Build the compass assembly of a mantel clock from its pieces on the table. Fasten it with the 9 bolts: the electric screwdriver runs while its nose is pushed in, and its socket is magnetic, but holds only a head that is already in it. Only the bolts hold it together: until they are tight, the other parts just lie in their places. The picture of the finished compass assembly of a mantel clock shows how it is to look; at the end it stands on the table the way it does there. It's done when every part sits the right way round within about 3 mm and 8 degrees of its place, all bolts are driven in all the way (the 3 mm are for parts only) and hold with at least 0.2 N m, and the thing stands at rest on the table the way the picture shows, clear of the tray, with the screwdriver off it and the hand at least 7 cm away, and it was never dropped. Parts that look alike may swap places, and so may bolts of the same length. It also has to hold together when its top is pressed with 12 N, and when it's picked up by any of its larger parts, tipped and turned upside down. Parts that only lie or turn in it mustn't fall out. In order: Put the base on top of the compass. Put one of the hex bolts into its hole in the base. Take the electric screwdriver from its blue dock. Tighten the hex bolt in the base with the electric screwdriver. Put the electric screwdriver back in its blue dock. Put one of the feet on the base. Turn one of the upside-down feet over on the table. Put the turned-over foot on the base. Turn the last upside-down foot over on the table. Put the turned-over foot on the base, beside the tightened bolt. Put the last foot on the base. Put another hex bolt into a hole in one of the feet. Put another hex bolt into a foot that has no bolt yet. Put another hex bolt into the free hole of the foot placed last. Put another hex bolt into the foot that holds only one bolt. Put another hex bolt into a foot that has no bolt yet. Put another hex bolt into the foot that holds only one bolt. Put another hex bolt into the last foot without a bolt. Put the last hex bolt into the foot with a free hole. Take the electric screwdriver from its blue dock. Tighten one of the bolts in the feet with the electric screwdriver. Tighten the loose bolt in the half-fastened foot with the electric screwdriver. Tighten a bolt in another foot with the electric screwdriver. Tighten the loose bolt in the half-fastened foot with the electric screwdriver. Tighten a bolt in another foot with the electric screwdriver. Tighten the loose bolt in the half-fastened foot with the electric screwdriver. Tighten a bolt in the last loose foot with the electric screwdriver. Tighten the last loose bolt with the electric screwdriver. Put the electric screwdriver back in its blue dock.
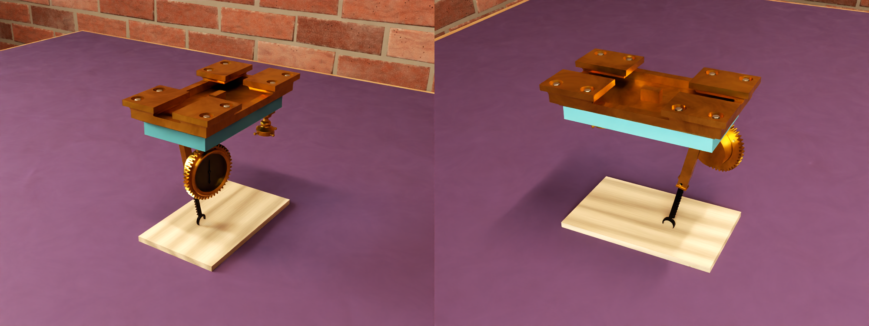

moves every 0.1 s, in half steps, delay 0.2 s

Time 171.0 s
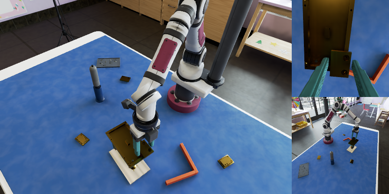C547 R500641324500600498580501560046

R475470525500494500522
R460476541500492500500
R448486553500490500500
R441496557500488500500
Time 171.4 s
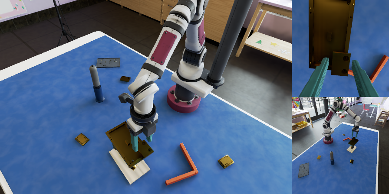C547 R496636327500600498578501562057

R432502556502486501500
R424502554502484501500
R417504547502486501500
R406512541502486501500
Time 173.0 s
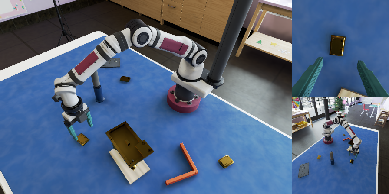C547 R435666354501600499558500582068

R495518497
R498508499
hold
R500500500
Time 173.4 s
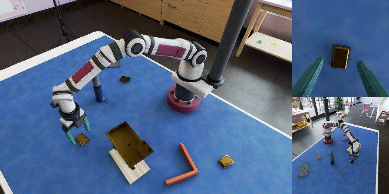C547 R432672354501600499557501582068

hold
hold
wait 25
R497502501
R495504504
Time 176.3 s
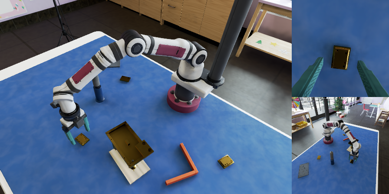C547 R432672354500600498557501582068

R491508506502502501494
R485512512501504503500
R482516514499506502500
R482520514500506500500
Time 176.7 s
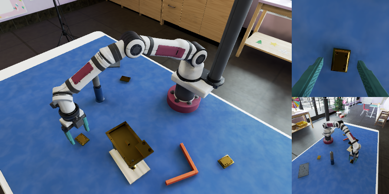C547 R430674355500600499558501581067

R485520512502504501494
R491516506
R496512502500502500494
R498508499
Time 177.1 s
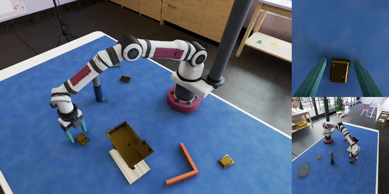C547 R427678357499600499561501579056

hold
R500502500
R500502500499500502494
hold
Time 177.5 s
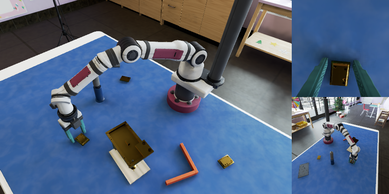C547 R427679357500600499561501579050

R498504499499500502494
hold
R498504499500500500494
hold
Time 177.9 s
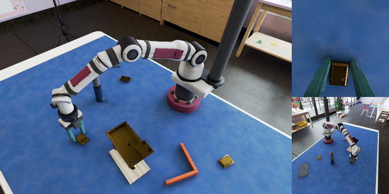C547 R427679358499600499561501579039

hold
hold
R499502497499500502494
hold
hold
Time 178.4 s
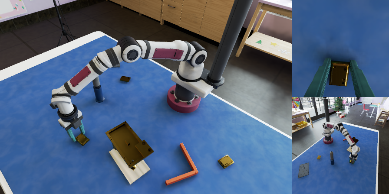C547 R427679358499600499561501579037

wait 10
R498498499
R498492499
R505478503502500504500
R517462511506498506500
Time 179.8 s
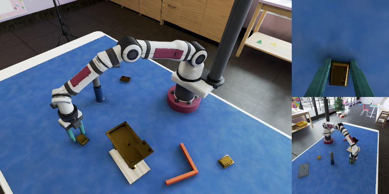C547 R427678357499600499561502579037

R531450522509498513500
R546444531514498518500
R559440537520498524500
R566438541522498528500
